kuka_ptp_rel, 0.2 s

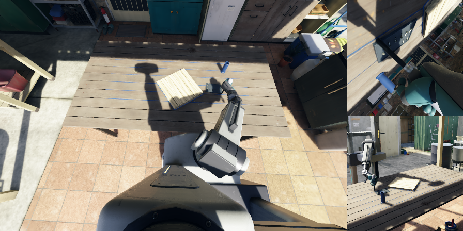R joints 34 59 16 110 -40 139, 619 -262 114, 82 -56 -10, 53 82 -21, 0, tips 36 63 103, 19 31 73, 5 29 74, -8 26 69, -20 27 72. Torso joints 690. Base. Camera 9 172 884, 36 1 -93, 3 -100 0

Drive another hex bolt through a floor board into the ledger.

PTP_REL {A1 -0.21, A2 0.38, A3 6.0, A4 -0.28, A5 0.30, A6 0.50}
